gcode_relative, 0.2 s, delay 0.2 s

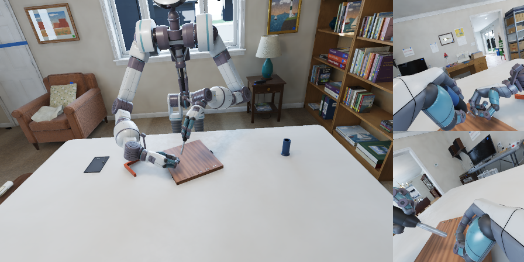R 604 4 56, -44 78 -43, 87 49 0, 0, tips 24 50 133, 28 64 136, 9 54 84. L 544 60 179, 36 -33 -87, -92 3 -39, 21, tips 22 -36 153, 33 -79 154, 9 -76 154. Base. Camera 1546 199 760, -87 -7 -49, -4 100 -9

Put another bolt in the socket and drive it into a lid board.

T1 G91 G1 X0.1 Y0.4 Z0.4
T2 G91 G1 X0.0 Y0.0 Z0.0 A0.0 B0.0 C0.0 S5.7
